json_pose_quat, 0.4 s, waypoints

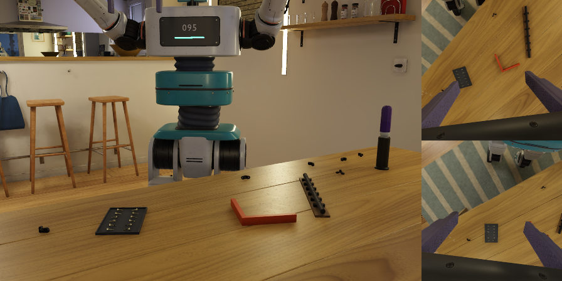R 355 -121 520, 0 0 -100, 0 100 0, 128. L 495 149 539, 0 0 -100, 0 100 0, 128. Base. Camera 1486 223 379, -97 -11 -20, -11 99 0
{"right": {"position": [0.355, -0.121, 0.520], "rotation": [0.002, -0.001, 1.000, -0.001], "gripper": 0.128}, "left": {"position": [0.495, 0.149, 0.539], "rotation": [0.001, 0.001, -1.000, 0.000], "gripper": 0.128}, "base": [0.000, 0.000, 0.000]}

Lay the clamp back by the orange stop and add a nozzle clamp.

{"right": {"position": [0.353, -0.119, 0.520], "rotation": [0.001, -0.005, 1.000, -0.001]}, "left": {"position": [0.492, 0.151, 0.541], "rotation": [-0.002, 0.005, -1.000, 0.000]}, "base": [0.021, 0.000, 0.012]}
